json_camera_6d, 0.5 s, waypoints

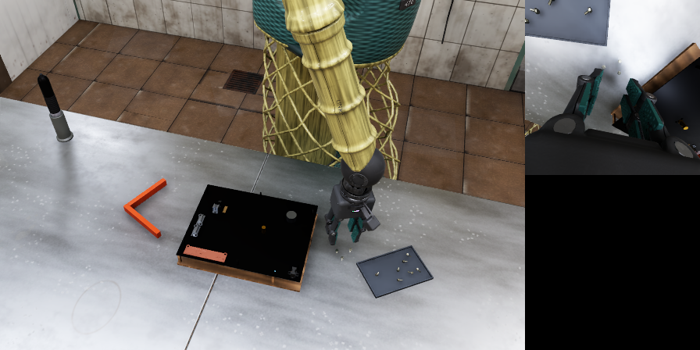R 186 129 1163, -5 64 77, -98 10 -14, 42. Base. Camera 1762, 0 -69 -73
{"arm": {"position": [0.186, 0.129, 1.163], "rotation": [0.168, 0.763, -0.624, -0.985, 0.099, -0.144], "gripper": 0.042}, "base": [0.000, 0.000, 0.000]}

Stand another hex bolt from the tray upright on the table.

{"arm": {"position": [0.221, 0.142, 1.145], "rotation": [0.000, 0.937, -0.350, -1.000, -0.005, -0.014], "gripper": 0.042}, "base": [0.000, 0.000, 0.000]}
